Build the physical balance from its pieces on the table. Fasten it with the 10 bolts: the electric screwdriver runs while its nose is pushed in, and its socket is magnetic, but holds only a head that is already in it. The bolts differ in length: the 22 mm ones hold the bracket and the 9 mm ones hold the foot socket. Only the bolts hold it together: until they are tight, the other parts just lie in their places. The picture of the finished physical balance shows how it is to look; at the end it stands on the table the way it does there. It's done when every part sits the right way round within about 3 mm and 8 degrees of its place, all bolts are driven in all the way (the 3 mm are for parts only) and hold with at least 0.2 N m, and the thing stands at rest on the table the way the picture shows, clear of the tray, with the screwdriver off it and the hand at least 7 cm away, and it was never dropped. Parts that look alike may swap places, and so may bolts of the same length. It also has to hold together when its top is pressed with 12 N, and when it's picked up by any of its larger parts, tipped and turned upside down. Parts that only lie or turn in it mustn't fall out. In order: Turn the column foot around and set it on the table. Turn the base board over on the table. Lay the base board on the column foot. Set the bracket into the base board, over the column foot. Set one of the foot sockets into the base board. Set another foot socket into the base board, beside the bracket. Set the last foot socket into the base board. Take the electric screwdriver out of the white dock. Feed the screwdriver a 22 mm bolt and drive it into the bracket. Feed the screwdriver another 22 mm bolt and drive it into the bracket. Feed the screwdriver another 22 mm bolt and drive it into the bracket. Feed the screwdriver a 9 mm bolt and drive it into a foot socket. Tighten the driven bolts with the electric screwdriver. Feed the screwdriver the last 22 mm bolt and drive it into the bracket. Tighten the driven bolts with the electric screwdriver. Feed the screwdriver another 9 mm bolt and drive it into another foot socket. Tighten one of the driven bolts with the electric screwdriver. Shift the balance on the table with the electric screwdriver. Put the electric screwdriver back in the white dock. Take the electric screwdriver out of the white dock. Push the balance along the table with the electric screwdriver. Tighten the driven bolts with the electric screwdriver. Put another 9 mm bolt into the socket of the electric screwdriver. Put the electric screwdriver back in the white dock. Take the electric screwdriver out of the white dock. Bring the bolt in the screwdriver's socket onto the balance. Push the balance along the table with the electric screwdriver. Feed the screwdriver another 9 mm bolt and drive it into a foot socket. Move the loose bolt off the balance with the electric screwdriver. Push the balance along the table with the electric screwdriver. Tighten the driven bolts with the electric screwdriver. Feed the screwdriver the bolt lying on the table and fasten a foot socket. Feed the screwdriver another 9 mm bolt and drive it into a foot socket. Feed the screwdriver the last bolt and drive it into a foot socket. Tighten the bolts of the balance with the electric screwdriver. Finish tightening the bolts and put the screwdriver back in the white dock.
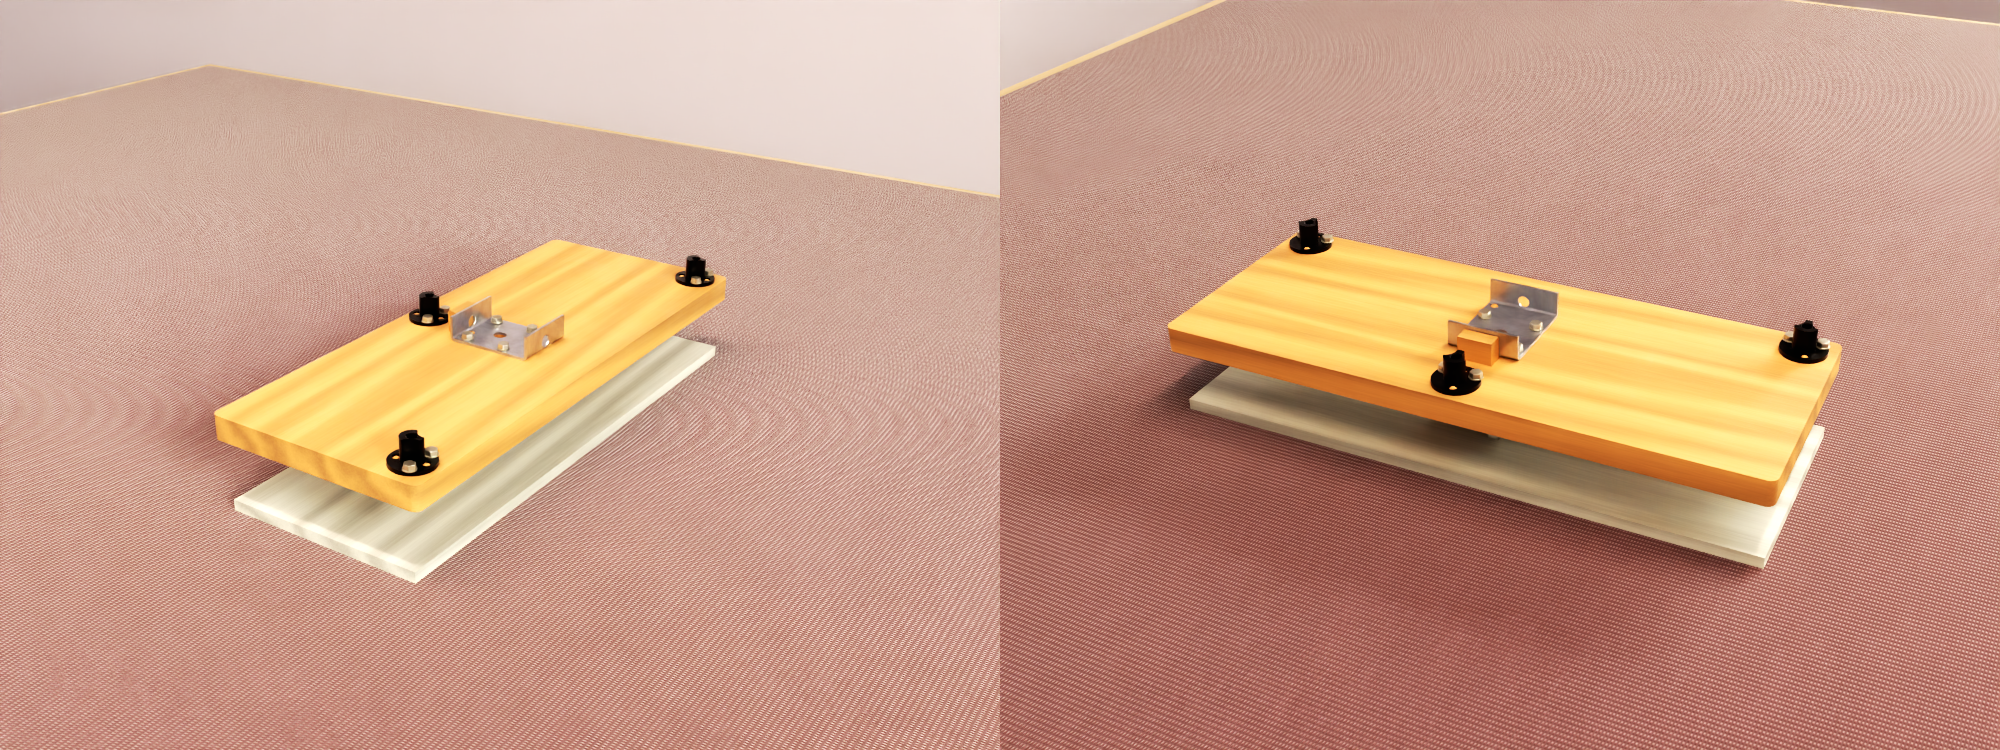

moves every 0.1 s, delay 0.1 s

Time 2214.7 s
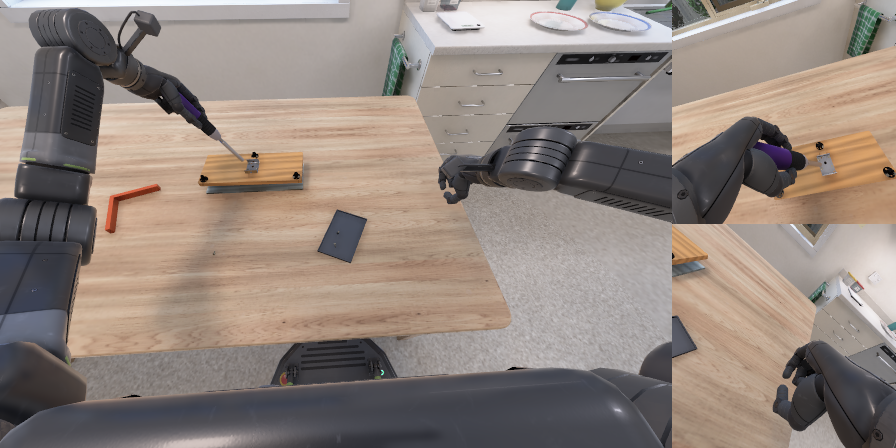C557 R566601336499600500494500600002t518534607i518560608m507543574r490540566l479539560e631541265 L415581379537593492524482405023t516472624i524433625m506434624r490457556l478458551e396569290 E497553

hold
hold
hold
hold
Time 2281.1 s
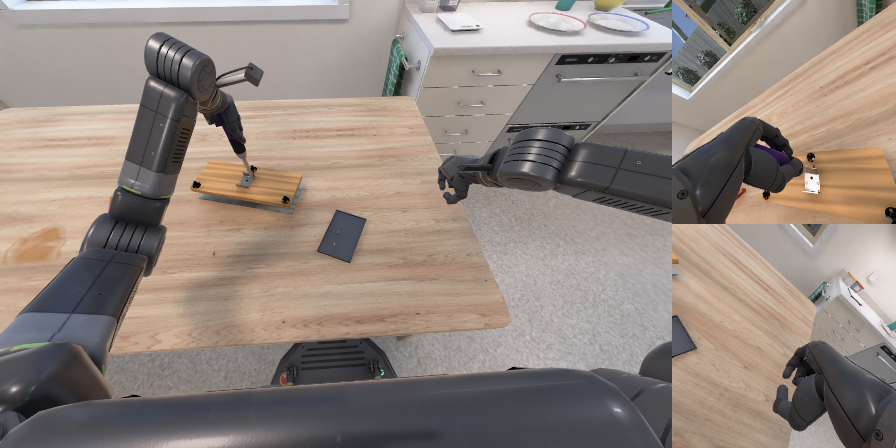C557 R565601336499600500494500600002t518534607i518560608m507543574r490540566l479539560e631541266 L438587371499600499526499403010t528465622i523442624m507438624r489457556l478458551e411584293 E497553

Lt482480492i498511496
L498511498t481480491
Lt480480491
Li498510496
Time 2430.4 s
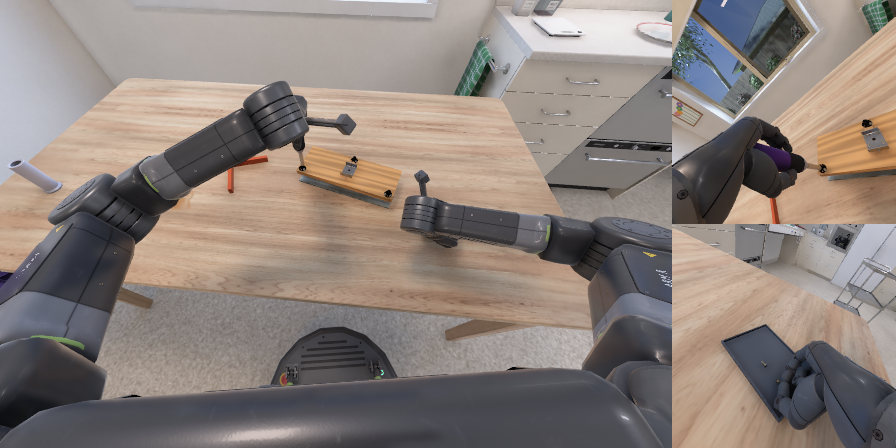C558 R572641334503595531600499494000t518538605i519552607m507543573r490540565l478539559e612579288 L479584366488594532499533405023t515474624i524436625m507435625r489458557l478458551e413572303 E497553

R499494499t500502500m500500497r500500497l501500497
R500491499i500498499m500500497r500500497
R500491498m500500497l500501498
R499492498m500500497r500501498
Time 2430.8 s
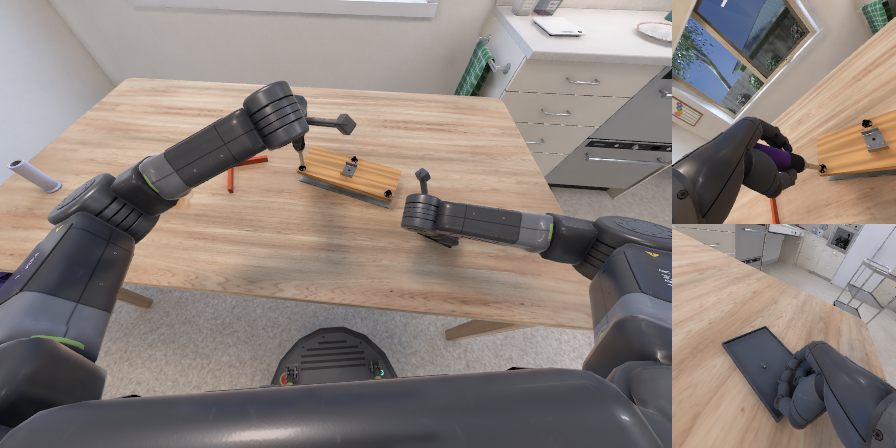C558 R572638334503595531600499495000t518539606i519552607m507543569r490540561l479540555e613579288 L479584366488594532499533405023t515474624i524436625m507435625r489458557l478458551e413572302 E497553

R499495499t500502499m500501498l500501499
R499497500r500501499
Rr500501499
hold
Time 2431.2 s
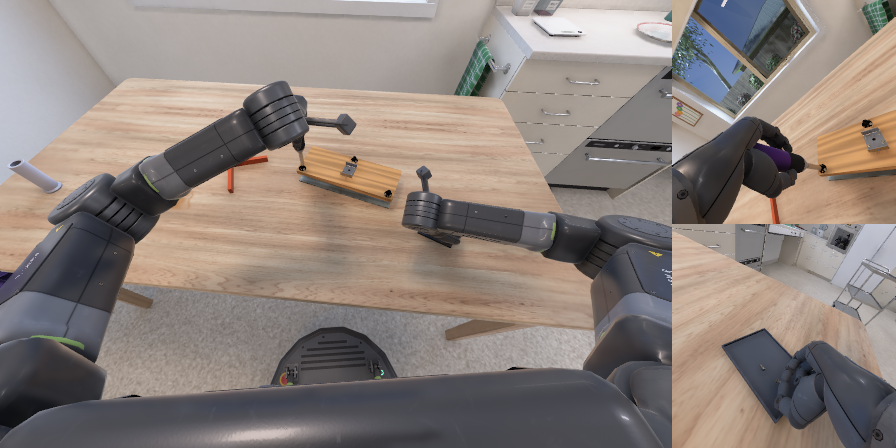C558 R572637334503595531600499495000t518539606i519552607m507544566r490542559l479541554e613578288 L479584366488594532499533405023t515474624i524436625m507435625r489458557l478458551e413572303 E497553

hold
Rm500500499
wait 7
R500503499t500503499
R500506499
R499506499
R499504499
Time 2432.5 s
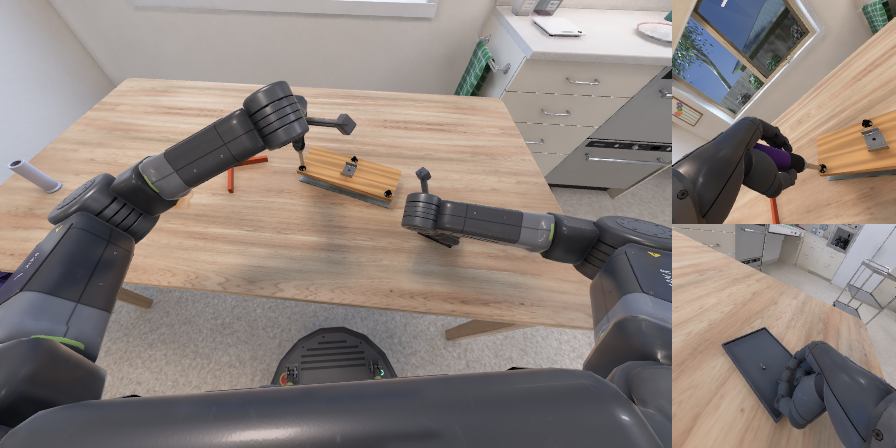C558 R572639334503595531600499495000t518539606i519552608m507544566r490542559l479541554e612579288 L479584366488594532499533405023t515474624i524436625m507435625r489458557l478458551e413572303 E497553

R499502499
Rt500502499i500498499
R499499499t500501500i500499500
Rt500499500i500501500
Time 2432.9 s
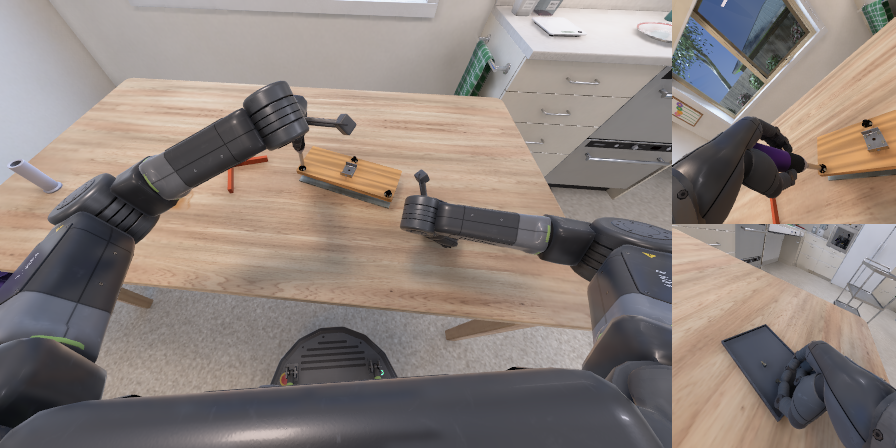C558 R572640334503595531600499495000t518539606i519552608m507544566r490542559l479541554e612580287 L479584366488594532499533405023t515474624i524436625m507435625r489458557l478458551e413572302 E497553

Rt500498500i500502500
Rt500497500i500503500
Rt500496500i499506500m500499503r500500502l500500502
Rt500498500m500499505l500498503
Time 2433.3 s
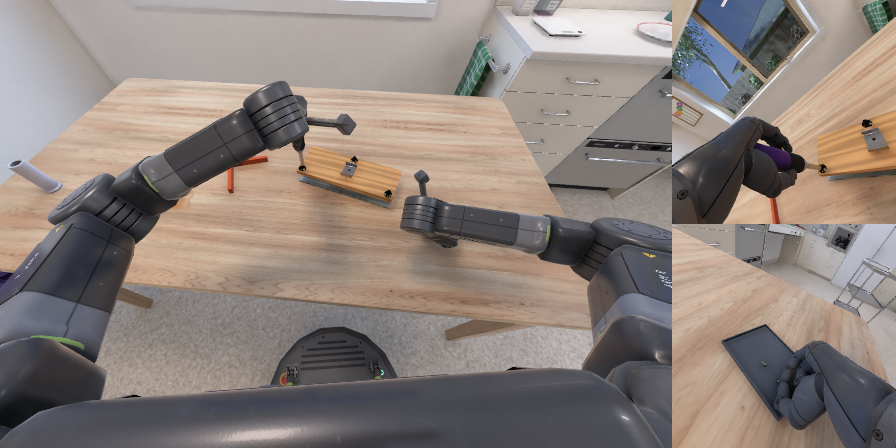C558 R572640334503595531600499495000t518537606i519554608m507544566r490542560l479541554e612580288 L479584366488594532499533405023t515474624i524436625m507435625r489458557l478458551e413572302 E497553

Rm499500506
Rm499500502r500500502l500499503
R500499501m500500502
R500499502m500500502r500500502
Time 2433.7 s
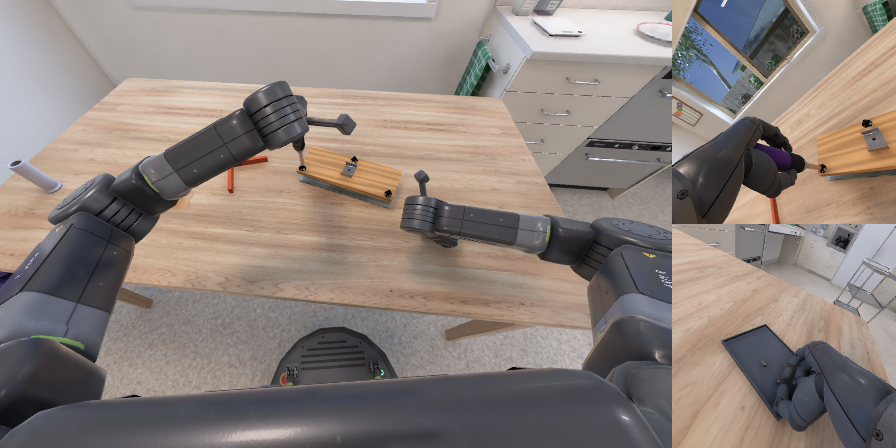C558 R572640334503595531600499495001t517535606i518559608m506543571r490541562l479539558e612580288 L479584366488594532499533405023t515474624i524436625m507435625r489458557l478458551e413572303 E497553

R499501502r500500502l500500501
R499502501m500500502
Rt500499501r500499501
Rr500499501
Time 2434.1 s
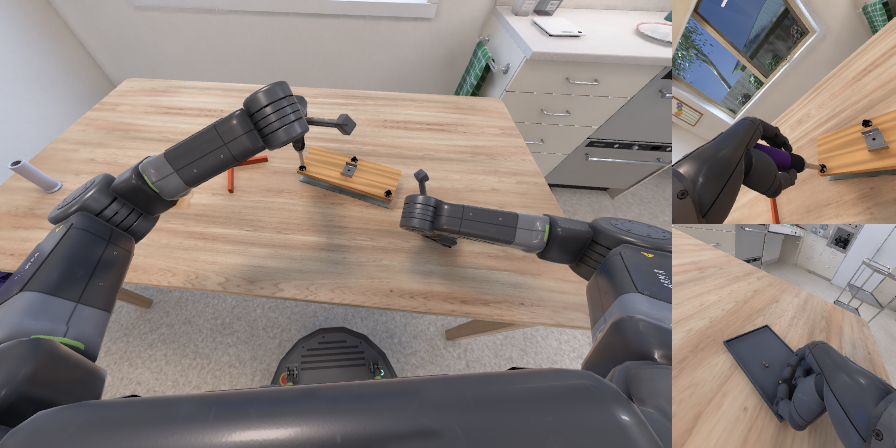C558 R572640335503595531600499494000t517536605i518559607m506543573r490541564l478539559e612580288 L479584366488594533499533405023t515474624i524436625m507435625r489458557l478458551e413572303 E497553

R500502499t500502501i500497500r500499501
Rt500503501i500496501
Rt500503501i500496501
Rt500502501i501496501
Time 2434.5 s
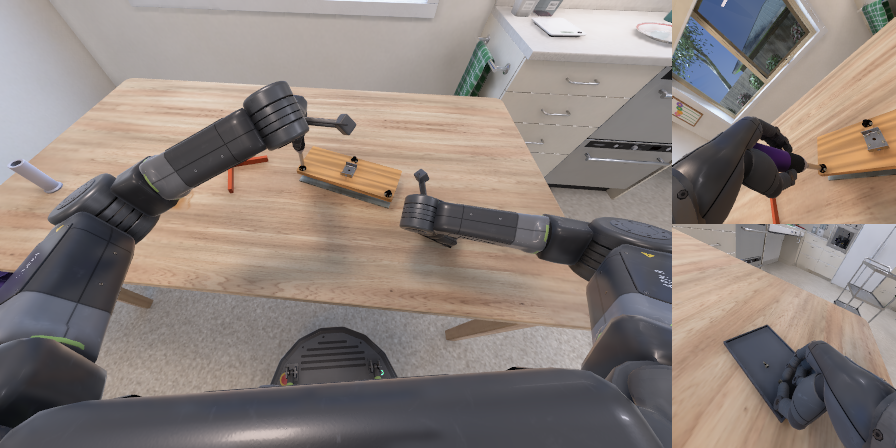C558 R572640335503595531600499494000t518538606i519556608m506543574r490540566l478539559e612580288 L479584366488594532499533405023t515474624i524436625m507435625r489458557l478458551e413572303 E497553

Ri501496500
Rt499503501
R499502499i500498500
R500499499t500499500
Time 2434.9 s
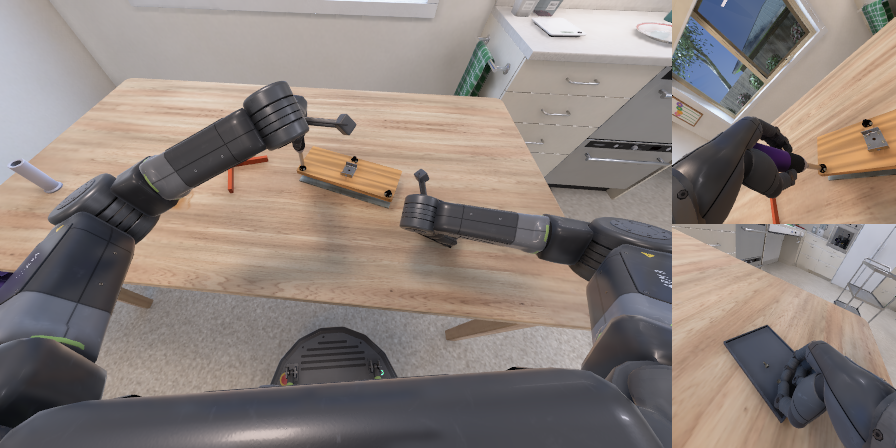C558 R572640335503595531600499494000t518540606i519553608m506543574r490540566l478539559e612580288 L479584366488594532499533405023t515474624i524436625m507435625r489458557l478458551e413572303 E497553

R500496499t500501499i500497498m500500498r500500498l501501499
R500493499t500501498m500500497r500500497l501501497
R500491499t500503498i500496498m500500497r500500497
R500492498m500500497r500500497l500500498
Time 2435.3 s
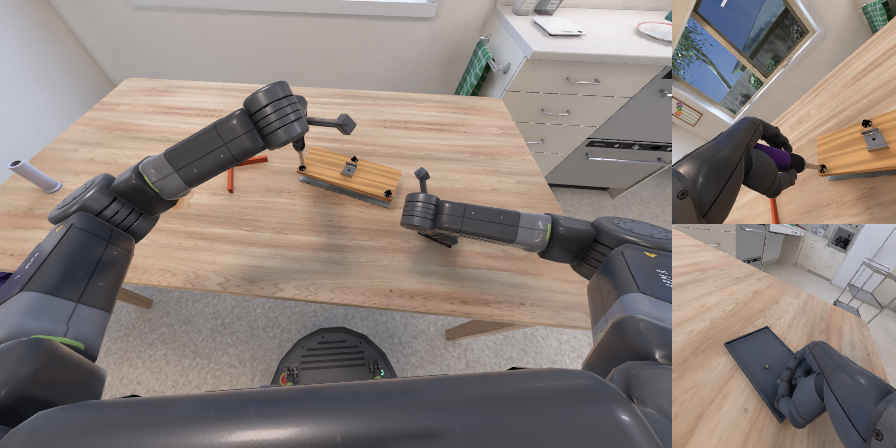C558 R572639335503595531600499495000t518539606i519552608m507543572r490540563l479540557e612579288 L479584366488594532499533405023t515474624i524436625m507435625r489458557l478458551e413572302 E497553

R500494499m500500497r500500497l500500498
R499497499m500500497r500501498
Rm500500497r500501498l500501498
Rm500501498
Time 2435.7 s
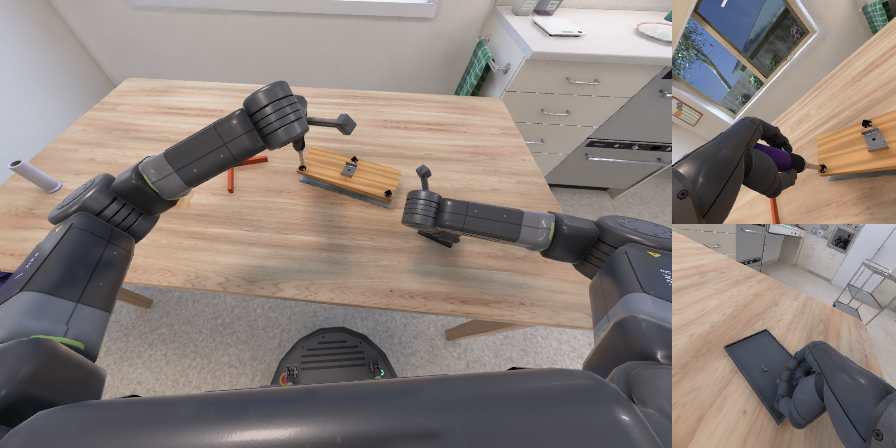C558 R572637335503595531600499495000t518539606i519551608m507543567r490541560l479540554e613579288 L479584366488594533499533405023t515474624i524436625m507435625r489458557l478458551e413572303 E497553

Rr500501499
Lt502478493
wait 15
R497498499500499500500 L499497497499500498500
R494498499501496500500 L498496494498500495500
R488498499501491500500 L496495489496499490500
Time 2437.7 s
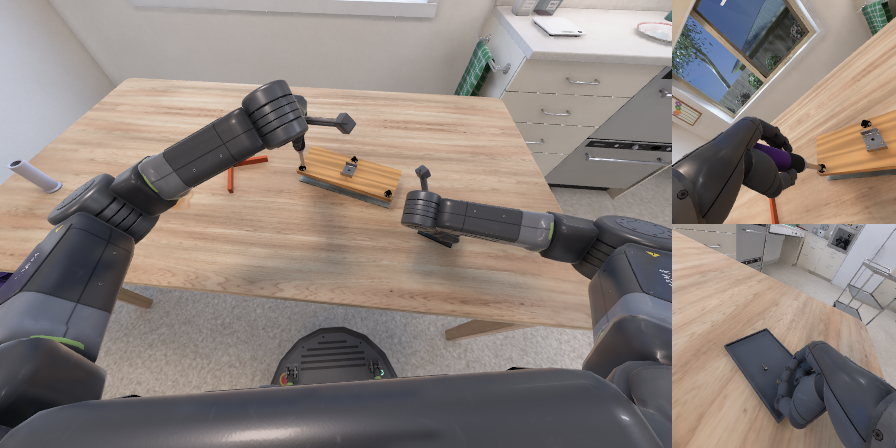C558 R572637335502595531600499496000t518539606i519551608m507544567r490542559l479541554e612579288 L479584366490594532499532405023t515474624i524436625m507435625r489458557l478458551e413572302 E497553

R483499500500487500500e498496504 L495494484493499485500m499509496
R476498500500483501500 L494494478490499479500
R471499500501479501500 L493496474489498475500
R467499501501476501500 L489502474488498473500
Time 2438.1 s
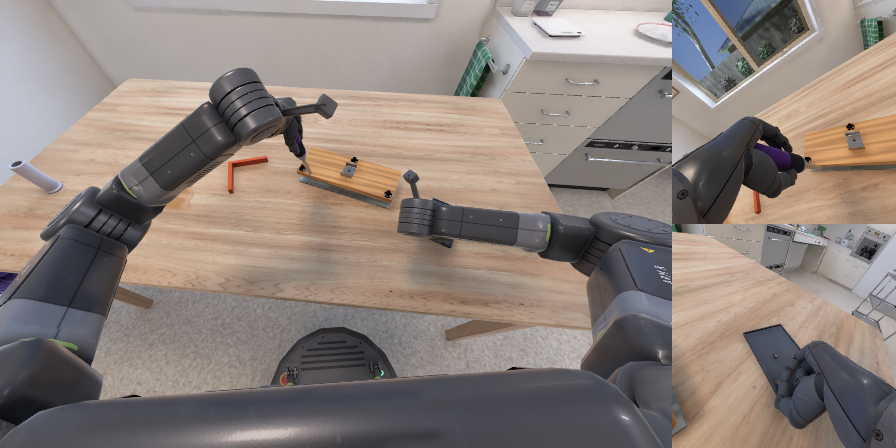C558 R564638336495595531599500515000t518539606i519551608m507544567r490542559l479541554e611578289 L478583359512597521507521402023t515474624i524436625m506435625r489458557l478458551e408576299 E497553

R466498502501475501500 L485508477487498472500
R466498501501475501500e496496507 L481518481486499471500i498513495
R466499500501474501500 L479527484486499471500
R466499501501474501500 L478534486487498471500e471529450
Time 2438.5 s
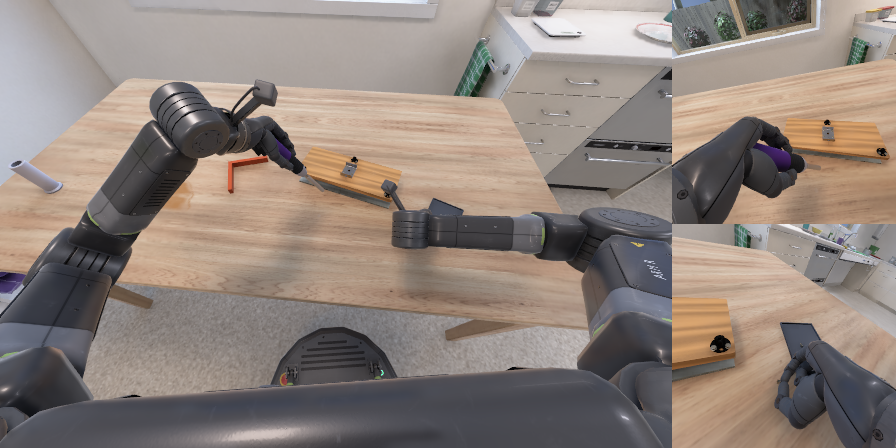C558 R550637336484594529588500548000t518539606i519551608m507544567r490542559l479541554e609578292 L474588350548587504513498401023t515474624i524436625m506435625r489458557l478458551e399586288 E497553

R466498501501474501500 L479538486487498471500
R466498501501475502500 L483540486488499473500
R466498502501475502500e495494506 L487540487490499475500
R466500502501475501500 L491538489493500479500
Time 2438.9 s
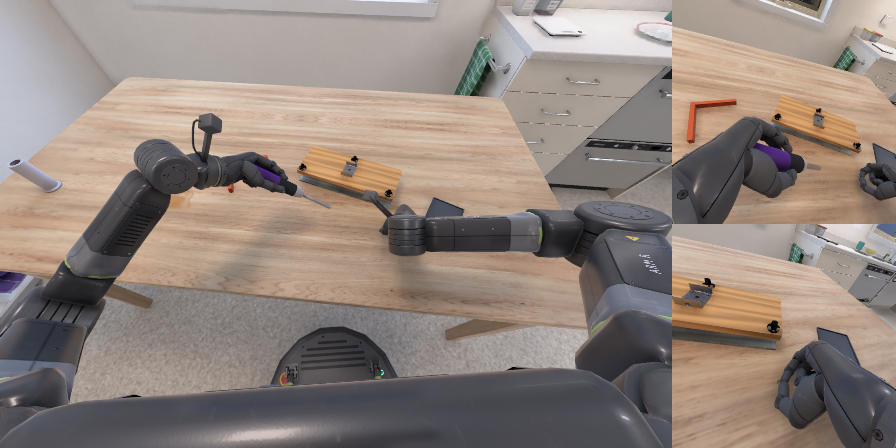C558 R534637337472594521562501579000t518539606i519551608m507544567r490542559l479541554e608576294 L467605343580559491509474404022t515474624i524436625m506435624r489457556l478458551e388599263 E497553

R466500503502475501500 L495534491497500483500
R466500502502474502500 L500529494501501488500
R467499502501475502500e494493507 L504524496503502491500
R470500502501477501500 L505521497505502493500
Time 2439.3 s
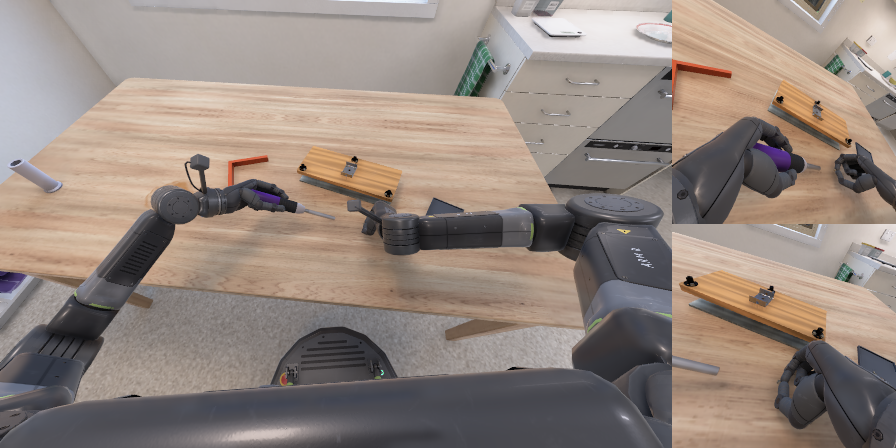C558 R522637338466593513534500594000t518539606i519551608m507544567r490542559l479541554e606575297 L467616341589543489503471404022t515474624i524437625m506435624r489457556l478458551e389604254 E497553

R474501503501480501500 L505519498506502494500
R480504501501484501500 L504517498506502496500
R485504500501488501500 L504514499505502496500
R491504500501493501500 L503510499503501497500
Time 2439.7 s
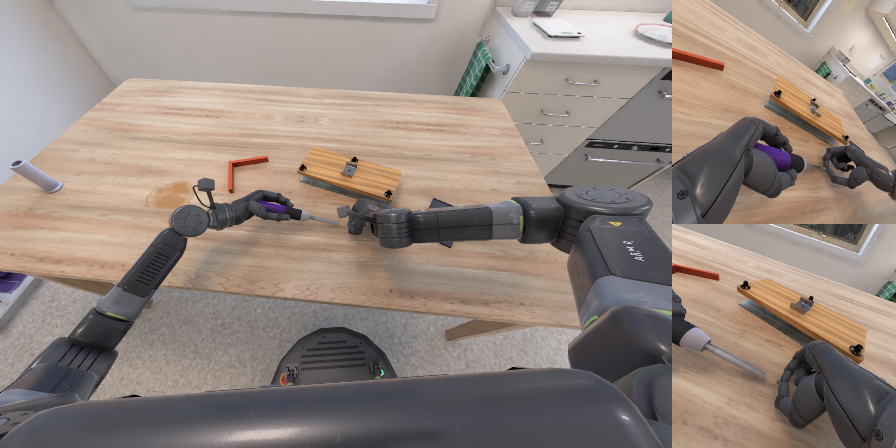C558 R511639339462593504507499600000t518539606i519551608m507544567r490542559l479541554e602574300 L469625340593536489497479402022t515474624i524437625m506435624r489457556l478458551e394610249 E497553

R495503499501496501500 L503505498502501498500
L502501498
R501499499500500500500
hold
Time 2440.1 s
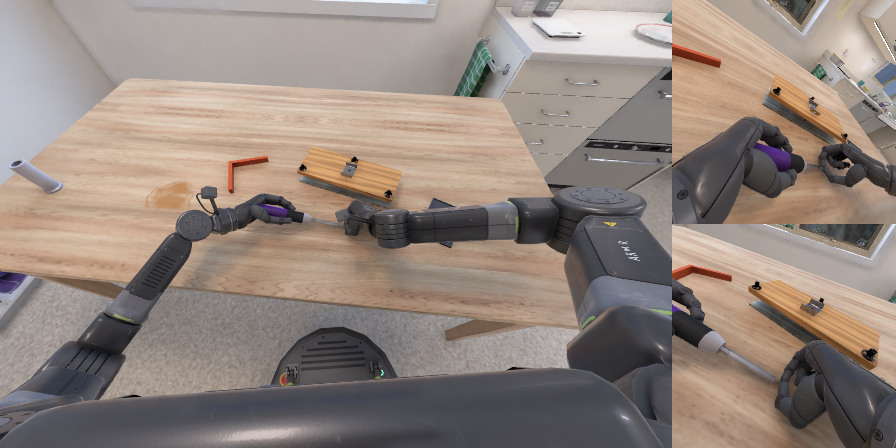C558 R509640339462592503504498600000t518539606i519551608m507544567r490542559l479541554e602575300 L469627340593535489496481402022t515474624i524437625m506435624r489457556l478458551e395612248 E497553

hold
R500499499
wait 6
Lt502478493
hold
hold
hold
hold
R501500499 L501498500
R502501499 L502498500
R503502499 L503499499
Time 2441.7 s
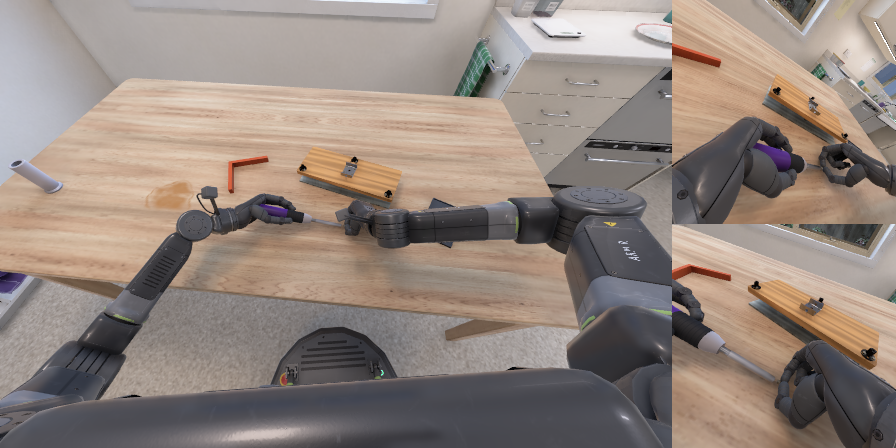C558 R510640339462592503504498600000t518539606i519551608m507544567r490542559l479541554e602575300 L470627340593535489496481402022t515474624i524437625m506435624r489457556l478458551e395612248 E497553

R503502498500499500500 L503500499
L502500499
L501500500
hold
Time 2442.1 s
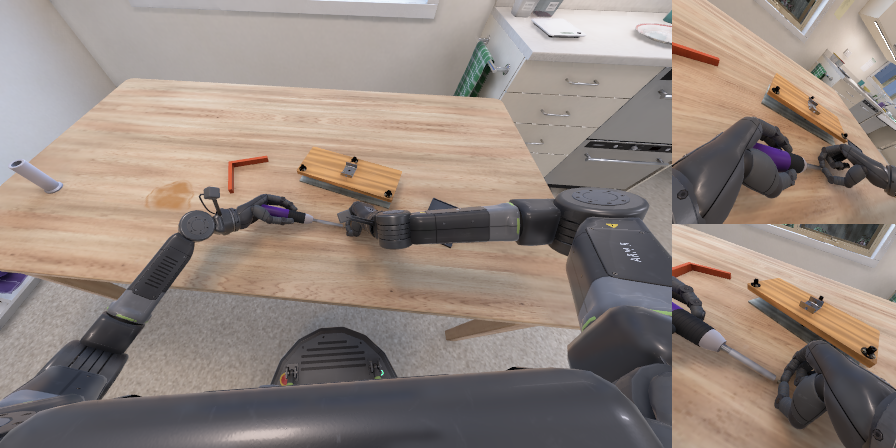C558 R510641339462592503503498600000t518539606i519551608m507544567r490542559l479541554e603575299 L471627340593535489496481402022t515474624i524437625m506435624r489457556l478458551e396612249 E497553

hold
L500499499
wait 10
L500498499500500501500
Ri501497498
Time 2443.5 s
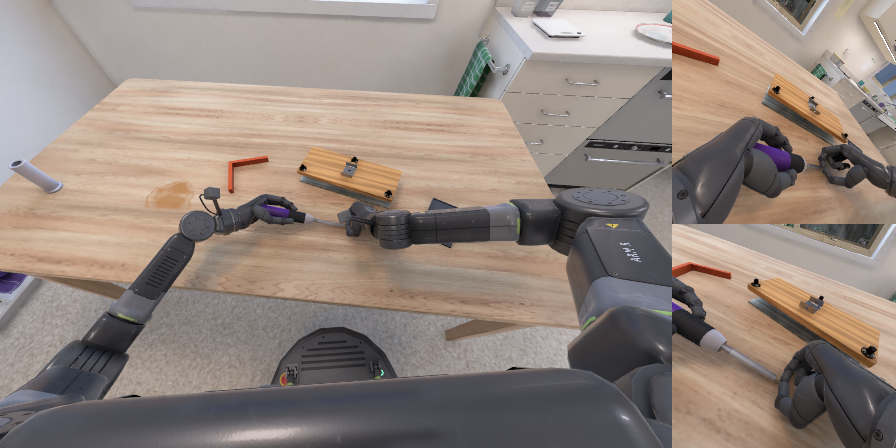C558 R510641339462592503503498600000t518539606i519551608m507544567r490542559l479541554e603575299 L471627340593535489496481402022t515474624i524437625m506435624r489457556l478458551e396612249 E497553

R499499500m500500499
R498499501r499500499
R497499501l500500499
R497499500
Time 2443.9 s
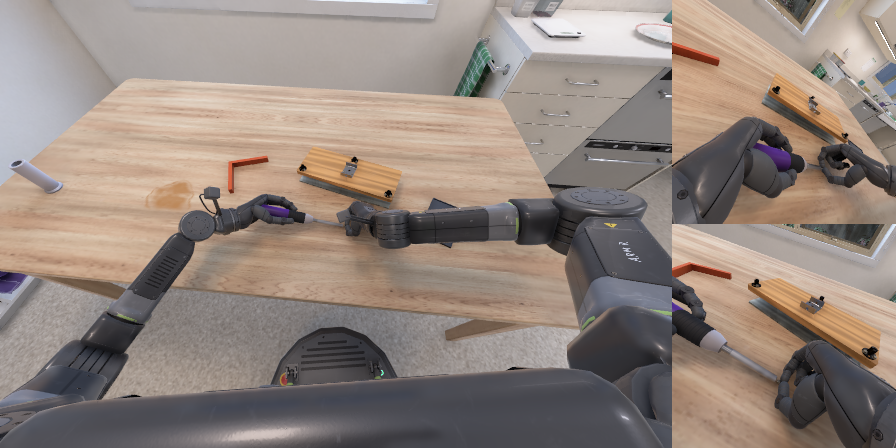C558 R510641339462592503503498600000t518539606i520551608m507544566r490542559l479541553e602575300 L470627340593535489496481402022t515474624i524437625m506435624r489457556l478458551e396612249 E497553

hold
Rr500501500
hold
R500498499
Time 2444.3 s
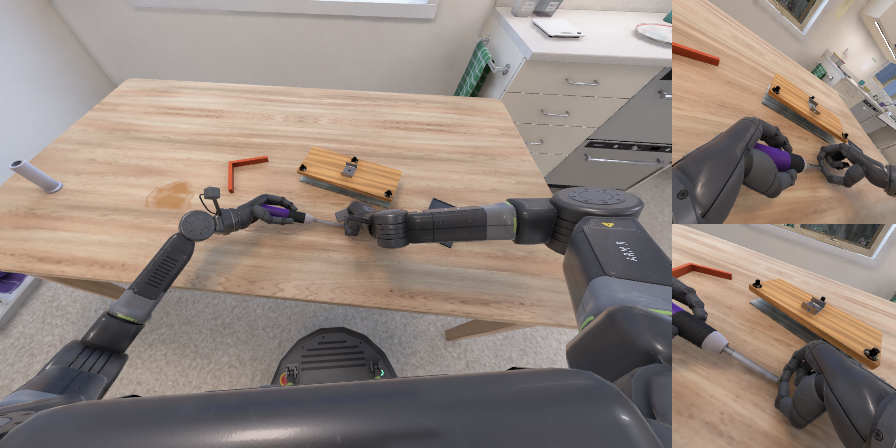C558 R509641339462592503503498600000t517539606i520551608m507544566r490542558l478541553e601575300 L471627340593535489496481402022t515474624i524437625m506435624r489457556l478458551e396612249 E497553

R499497499
hold
hold
R499498499
R499499499
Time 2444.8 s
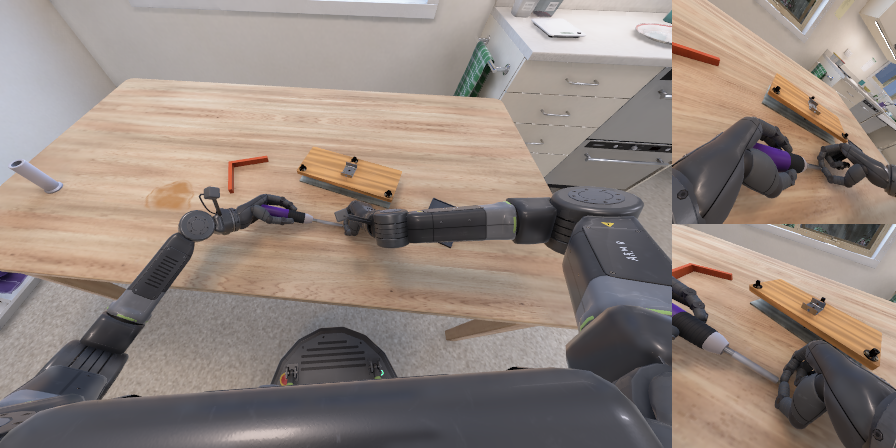C558 R509641339462592503503498600000t517539606i520551608m507544566r490542558l478541553e601575300 L470627340593535489496481402022t515474624i524437625m506435624r489457556l478458551e396612249 E497553

R499500499e498498503
R499501499t501504498
hold
Rt501503499
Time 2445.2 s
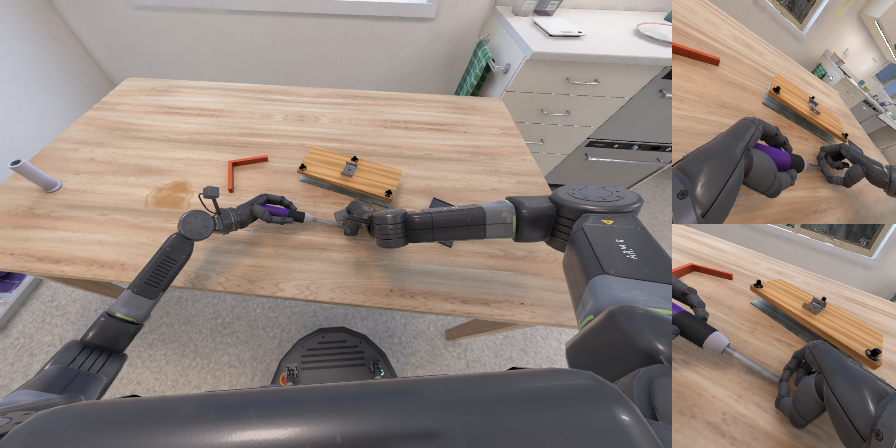C558 R509641339462592503503498600000t517539606i520552608m507544566r490542558l478541553e601574301 L470627340593535489496481402022t515474624i524437625m506435624r489457556l478458551e395612249 E497553

hold
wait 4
L501499499497499500500
R499499500 L500499499493497501500
L501499500487496501500
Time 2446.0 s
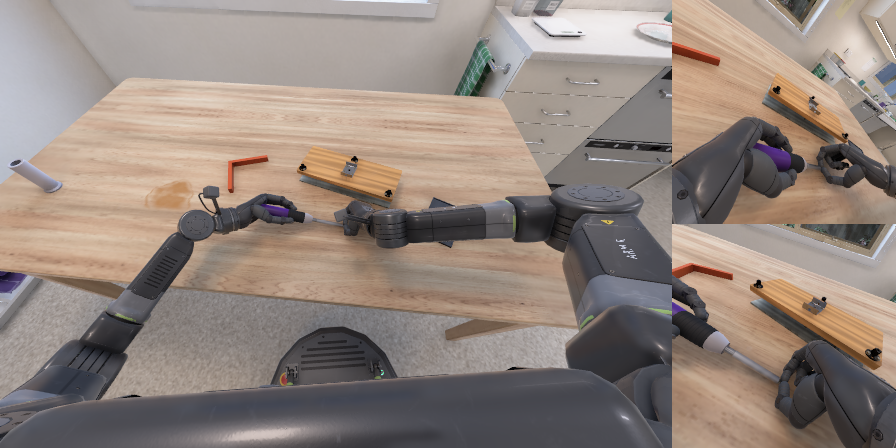C558 R509641339462592503503498600000t517539606i520552608m507544566r490542558l478541553e601574301 L470627340593535489496479402022t515474624i524437625m506435624r489457556l478458551e395612249 E497553

L501499500482494501500
R500499499 L501499500478493501500
Rt501503499 L501499499477493501500
L501500500478493501500
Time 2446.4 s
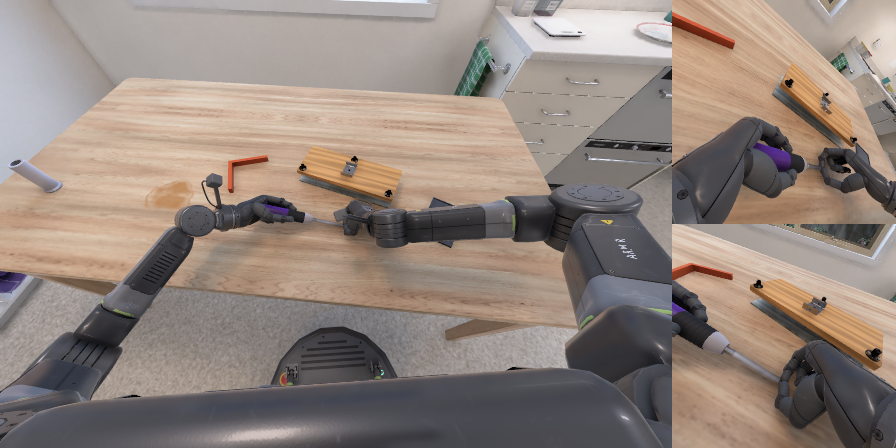C558 R508641339462592503503498600000t517539606i520552608m507544566r490542558l478541553e601574301 L470627340594533488504458410022t515474624i524437625m506435624r489457556l478458551e393609252 E497553

L500500499478493501500
L500499499477493501500
R499499499 L500499499477493502500
L501499499477493502500
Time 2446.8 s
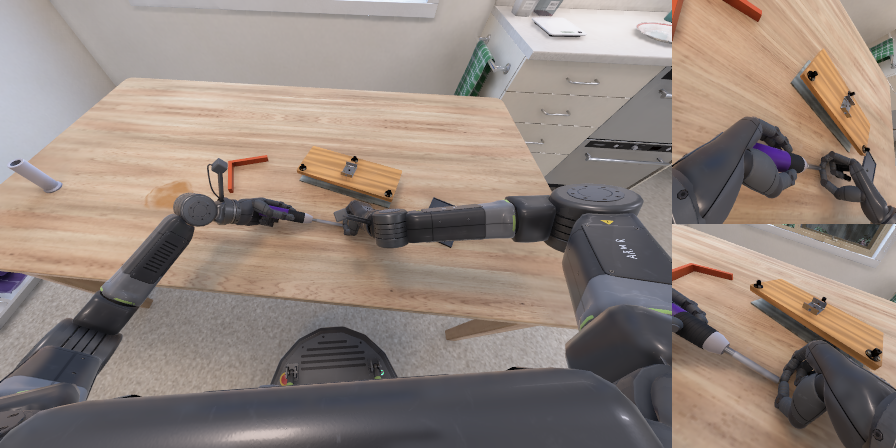C558 R508641339462592503503498600000t518539606i520552608m507544566r490542558l478541553e601574301 L470627340595530488513429431022t515474624i524437625m506435624r489457556l478458551e393606259 E497553

L501499499478493501500
L501499499479494501500
L501499499481495501500
R501498499 L500498499491498501500
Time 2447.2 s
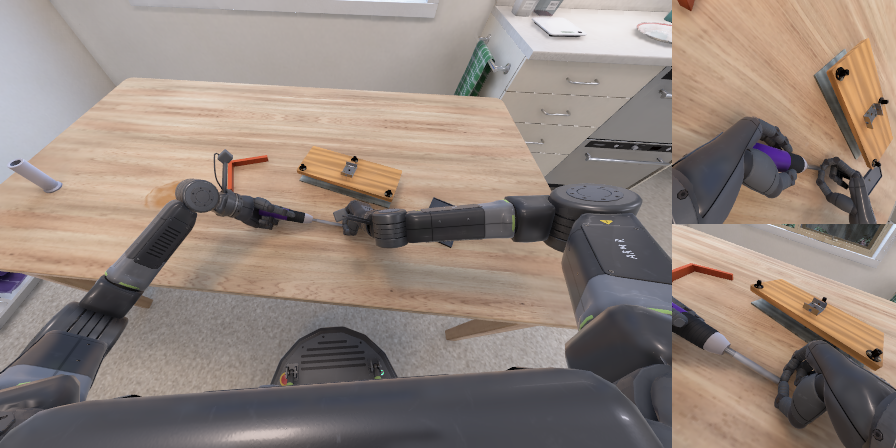C558 R508641339462592503503499600000t518539606i520552608m507544566r490542558l478541553e601574301 L470627340595527488519413454022t515474624i524437625m506435624r489457556l478458551e395605263 E497553

R501499499 L500498499505502500500t501478493
L500498499515505500500
R500498500 L500498499520506500500
L500498500522507500500m501509497
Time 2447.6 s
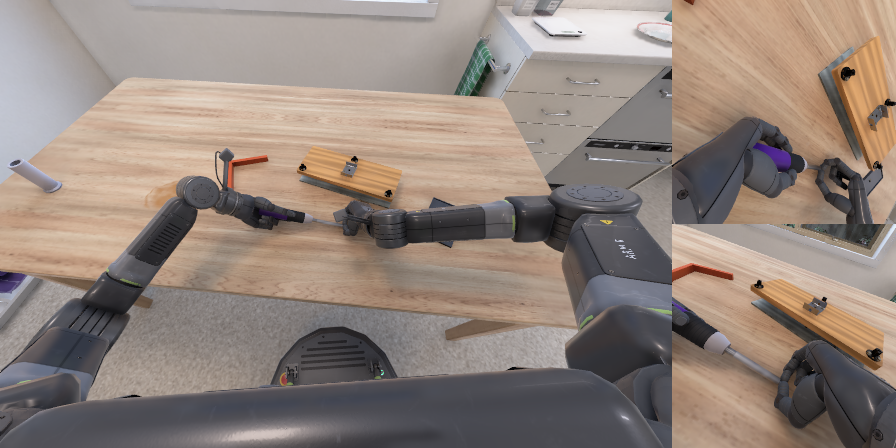C558 R508641339462592503503498600000t518539606i520552608m507544566r490542558l478541553e601574300 L470627340595528488518415450022t515474624i524437625m506435624r489457556l478458551e394605262 E497553

R500499500t501504498 L500498500523507500500
L500498499523507499500
L501497499523507499500m499508497
R500500499 L501498499523507500500
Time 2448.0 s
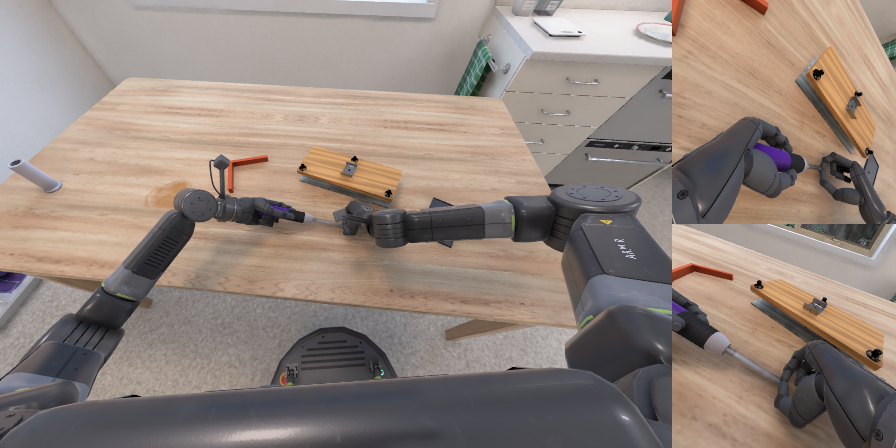C558 R508641339462592503503498600000t518539607i520552608m507544566r490542558l478541553e601574301 L470627340594530487512432427023t515474624i524437625m507435625r489457556l478458551e393607257 E497553

R500501499 L501498499522507500500t502478493
L501498499522507499500m500509497
R500500499 L501498499522507499500
L501499499520506500500
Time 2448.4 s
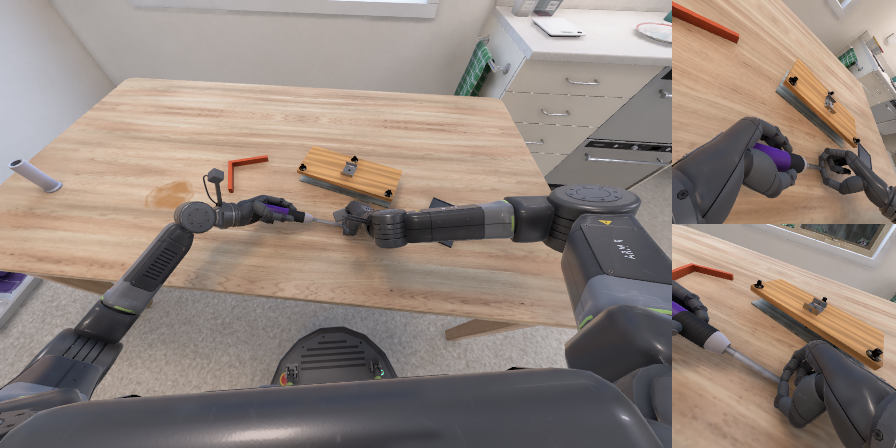C558 R508641339462592503503498600000t518539606i520552608m507544566r490542558l478541553e601575301 L470627340593533488503458409022t515474624i524437625m506435625r489457556l478458551e394610252 E497553

R499500499 L501499499516505500500
L501499499511503500500
hold
hold
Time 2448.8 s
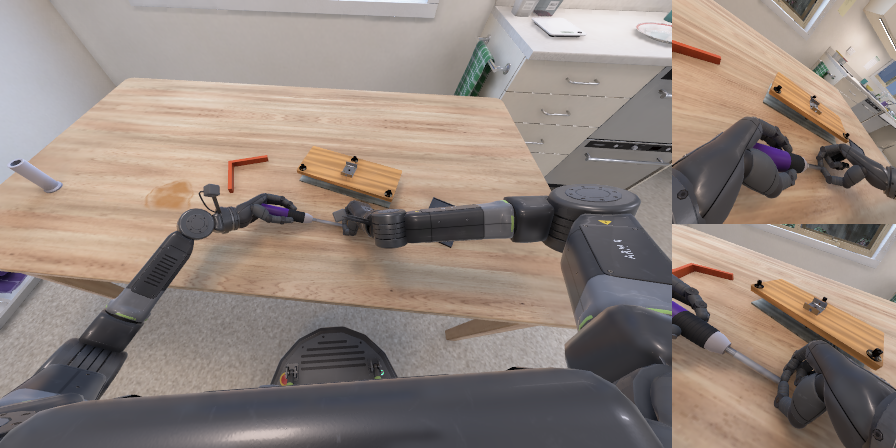C558 R508641339462592503503498600000t518539606i520552608m507544566r490542558l478541553e600575301 L470627340593535489496481402022t515474624i524437625m507435625r489457556l478458551e396612249 E497553

Lt502477493
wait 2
R500500499t500502499i500497499l500500501
R502500499i500498499m500500501r500499501
R504500499m500500502r500499502l501500502
R507499499l501499502
R509499499t500501499m500500502r500500502
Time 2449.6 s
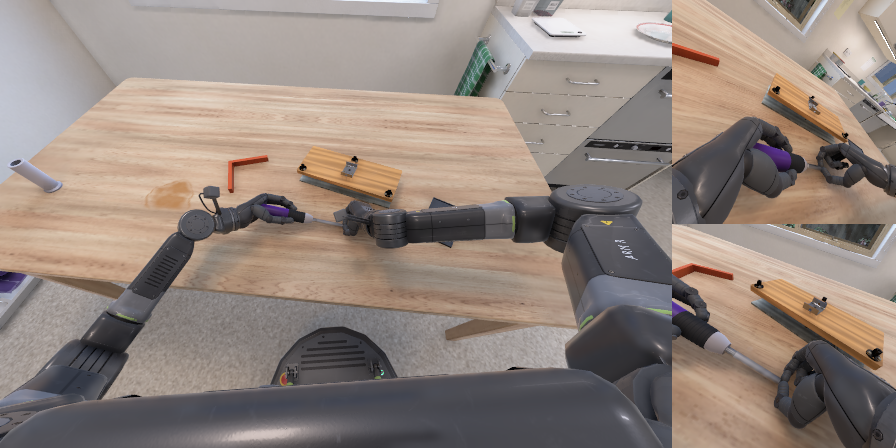C558 R509641339462592503503498600000t519539606i519552608m507544567r490541559l478541554e601575300 L471627340593535489495481402022t515474624i524437625m507435625r489457556l478458551e396612249 E497553

R510499499i500499499m500500502
R509499499t499501500r500500501l500500501
R507498499i500499500m500500502r500499501l500500501
R504498499
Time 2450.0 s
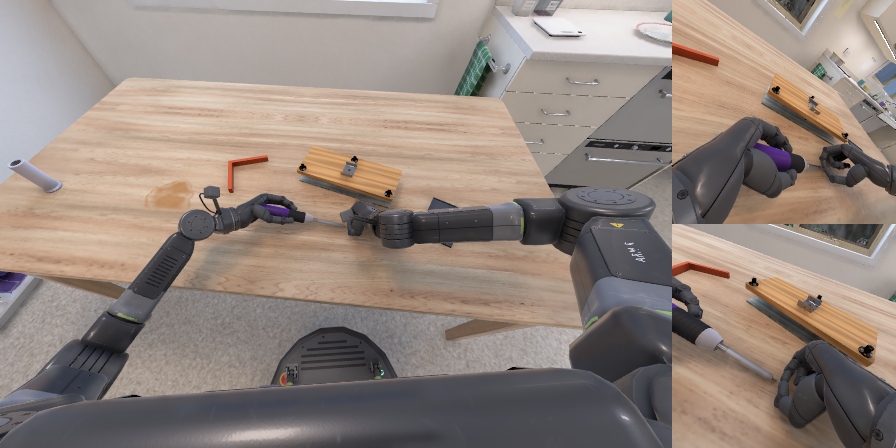C558 R512641339462592503503499600000t518540606i519551607m507544569r490541561l479540555e604574299 L471627340593535489495481402022t515474624i524437625m507435625r489457556l478458551e396612249 E497553

Rr500500501
Rl500500501
hold
hold
hold
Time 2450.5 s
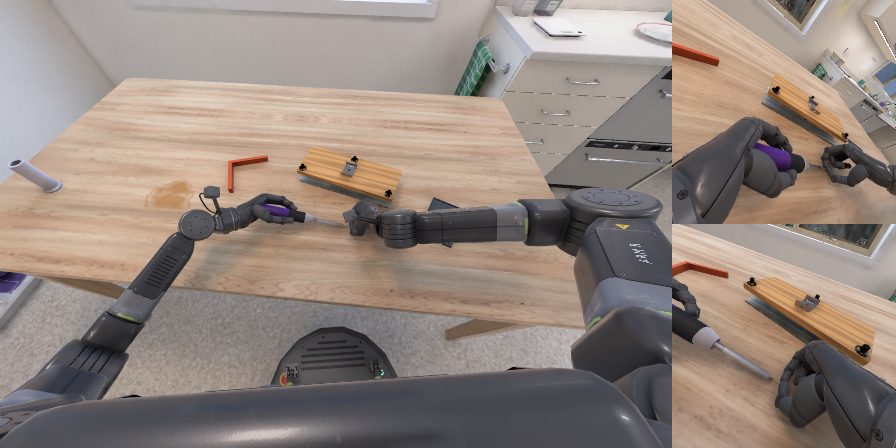C558 R513641339462592503503498600000t518540606i519551608m507544570r490541563l478540557e605574298 L470627340593535489496481402022t515474624i524437625m507435625r489457556l478458551e396612249 E497553

hold
hold
hold
Lt503477493
hold
hold
hold
hold
hold
hold
hold
hold
hold
Li498512496
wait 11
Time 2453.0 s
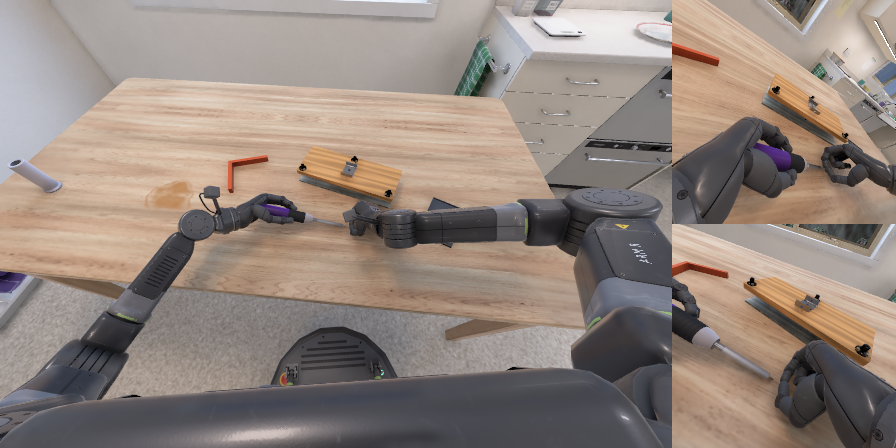C558 R513641339462592503503498600000t518540606i519551608m507544570r490541563l478540557e605574298 L470627340593535489496481402022t515474624i524437625m507435625r489457556l478458551e396612249 E497553

hold
hold
hold
hold
hold
Lm500509496
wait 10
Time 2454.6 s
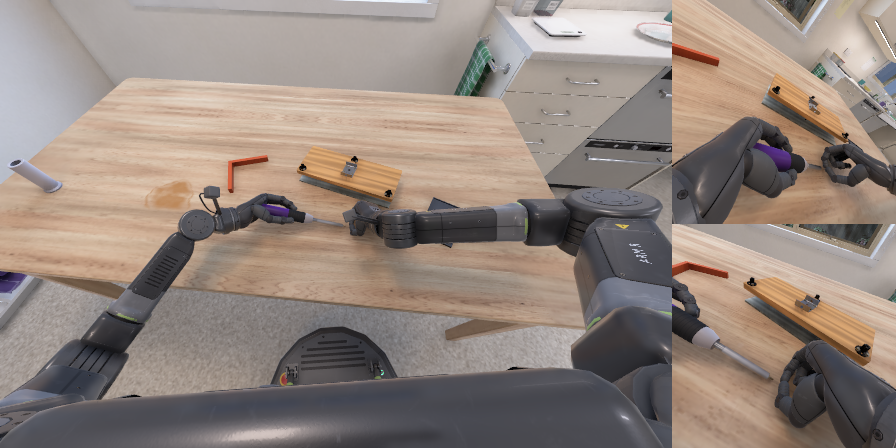C558 R513641339462592503503498600000t518540606i519551608m507544570r490541563l478540557e605574298 L470627340593535489496481402022t515474624i524437625m507435625r489457556l478458551e396612249 E497553

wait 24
R501499499 L500498499
R501498499 L500497499
R502495499m499500501r500500501 L500493500
R502490499t500499500i500502500m499500502r500500502l501500501 L499488500500500501500m499509496
R506486500500499500500t500497500i499506500l500500502 L500482502501500503500t503477492
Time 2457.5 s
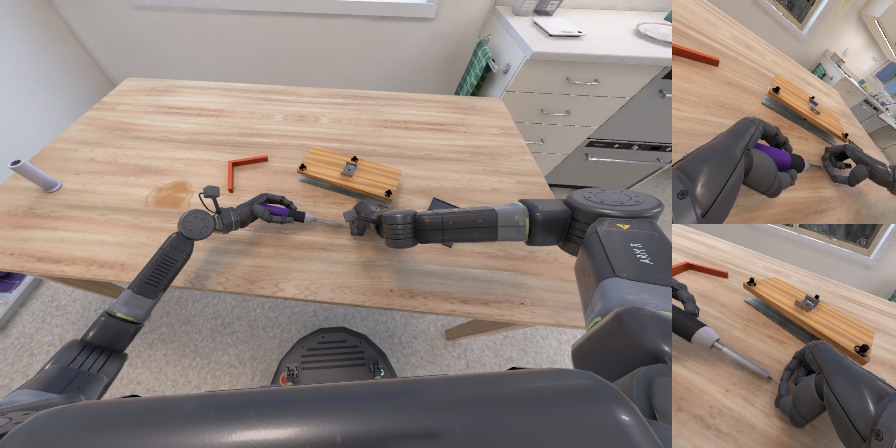C558 R513640339462592503503498600000t518540606i519551608m506544571r490541563l478540557e606573298 L470626340593536489496481402023t515474624i524437625m507435625r489457556l478458551e395611249 E497553

R512484500500497500500t500496500i499508500m500500502r500500502e512483496 L501475504501501506500
R522484502500493500500m500500502 L501467507501501509500
R530485503500489499500t500498500r500499501 L502460509501501512500
R540488505500486498500l501499501 L503456511502501514500
